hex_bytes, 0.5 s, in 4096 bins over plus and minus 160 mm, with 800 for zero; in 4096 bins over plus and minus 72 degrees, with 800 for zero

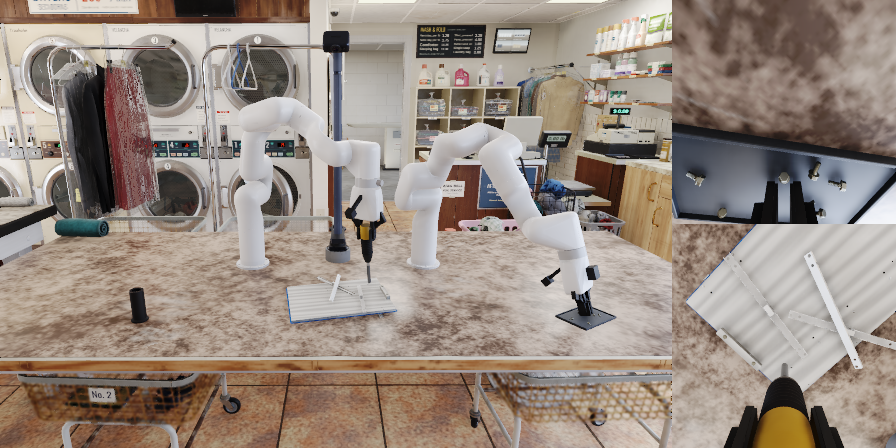R 95 414 1375, 0 100 0, -82 0 57, 35. L 730 595 1218, 23 94 -25, 74 -1 67, 8. Camera 627, 0 27 96, 100 0 0

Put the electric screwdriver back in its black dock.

8038087CA800800800FFF800800800800800800E61
